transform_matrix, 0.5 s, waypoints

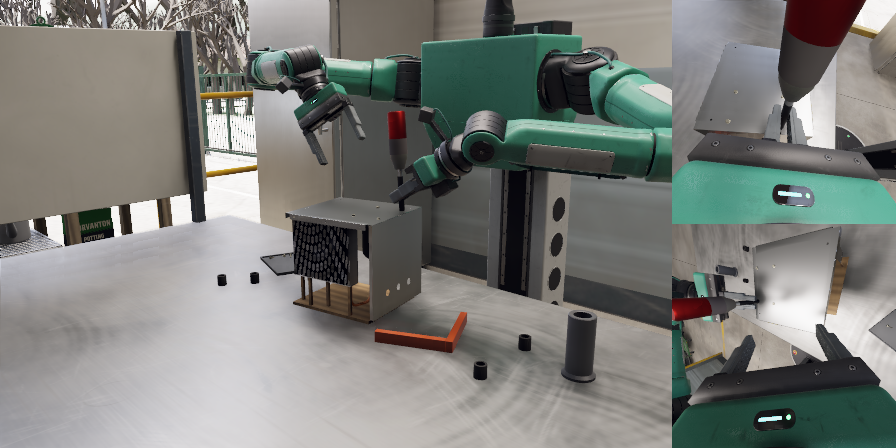R 509 -63 297, 1 58 -81, 37 -76 -54, 90. L 507 100 216, 11 -82 -56, -99 -13 0, 10. Camera 1343 864 438, -64 -73 -24, -75 67 -3
right matrix: 0.929 0.369 0.013 0.509 0.293 -0.758 0.583 -0.063 0.224 -0.538 -0.812 0.297; gripper: 0.090
left matrix: 0.067 -0.992 0.106 0.507 -0.554 -0.125 -0.823 0.100 0.830 -0.004 -0.558 0.216; gripper: 0.010

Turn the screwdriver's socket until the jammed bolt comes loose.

right matrix: 0.930 0.368 0.012 0.509 0.292 -0.758 0.583 -0.063 0.224 -0.539 -0.812 0.297
left matrix: 0.142 -0.969 0.200 0.509 -0.540 -0.245 -0.805 0.100 0.830 0.006 -0.558 0.215; gripper: 0.000
